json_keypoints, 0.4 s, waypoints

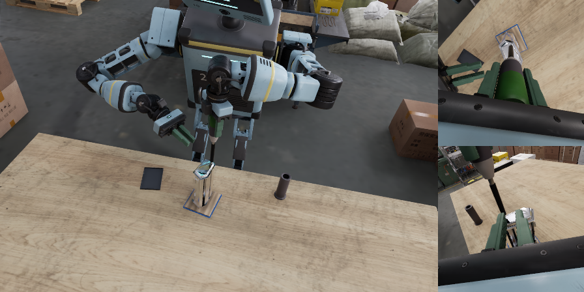R 419 -64 251, 48 84 -24, 87 -50 0, 16. L 438 24 337, 1 0 -100, 79 62 1, 36. Base. Camera 1244 134 1007, -73 -8 -67, -18 98 8
{"right": {"points": [360.9, -164.5, 279.9, 403.5, -54.8, 250.7, 434.5, -72.6, 250.7]}, "left": {"points": [436.9, 23.9, 456.9, 459.5, 41.4, 337.1, 415.7, 7.0, 336.7]}, "base": [0.0, 0.0, 0.000]}

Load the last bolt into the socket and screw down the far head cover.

{"right": {"points": [361.0, -164.7, 280.1, 403.4, -54.8, 250.8, 434.4, -72.6, 250.7]}, "left": {"points": [437.0, 24.0, 455.5, 456.0, 38.7, 335.7, 419.3, 9.8, 335.4]}, "base": [0.2, -0.1, 0.000]}
